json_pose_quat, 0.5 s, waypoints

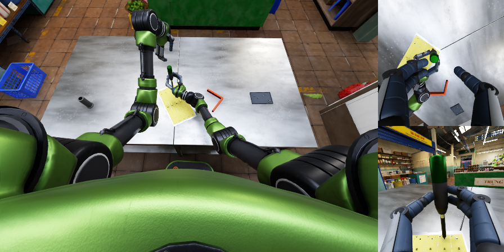R 692 153 893, 85 50 13, 51 -86 2, 22, tips 0 -21 144, 12 19 145, -12 19 145. L 708 159 1049, 16 -1 -99, 86 -49 14, 50, tips 0 34 145, 12 -33 146, -12 -33 146. Base. Camera 91 4 1576, 36 2 -93, 6 -100 0
{"right": {"position": [0.692, 0.153, 0.893], "rotation": [0.193, -0.634, -0.178, -0.727], "gripper": 0.022, "thumb": [0.000, -0.021, 0.144], "index": [0.012, 0.019, 0.145], "middle": [-0.012, 0.019, 0.145]}, "left": {"position": [0.708, 0.159, 1.049], "rotation": [0.044, 0.860, 0.503, 0.068], "gripper": 0.050, "thumb": [0.000, 0.034, 0.145], "index": [0.012, -0.033, 0.146], "middle": [-0.012, -0.033, 0.146]}, "base": [0.000, 0.000, 0.000]}

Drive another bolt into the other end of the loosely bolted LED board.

{"right": {"position": [0.691, 0.155, 0.889], "gripper": 0.007, "thumb": [0.000, -0.004, 0.138], "index": [0.012, 0.005, 0.140], "middle": [-0.012, 0.005, 0.140]}, "left": {"position": [0.708, 0.158, 1.049], "thumb": [0.000, 0.035, 0.145]}}
